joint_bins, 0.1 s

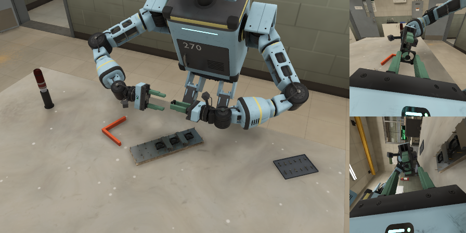R joints 87 49 -87 101 -4 38 -40, 463 -50 162, -1 100 -2, 27 -1 -96, 50. L joints 76 43 -72 102 -24 34 -113, 462 11 164, 0 -100 -1, -97 0 -25, 32. Torso joints 404. Base. Camera 1364 418 921, -70 -32 -64, -41 91 0

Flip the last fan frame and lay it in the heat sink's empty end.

128 126 128 128 128 126 128 117 128 128 128 128 128 128 128 0 128 128 128 128
